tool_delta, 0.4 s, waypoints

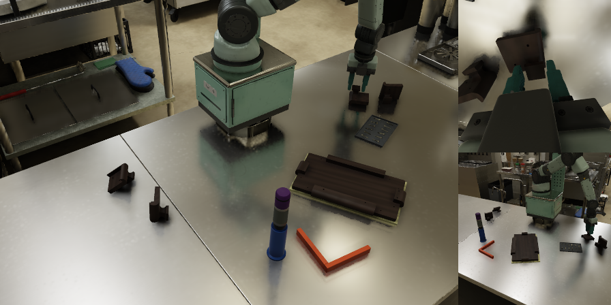R 464 827 1336, 2 100 8, -97 0 24, 38. Camera 882, 0 65 76, 100 0 0

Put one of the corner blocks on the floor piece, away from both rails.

R500500504500499501462
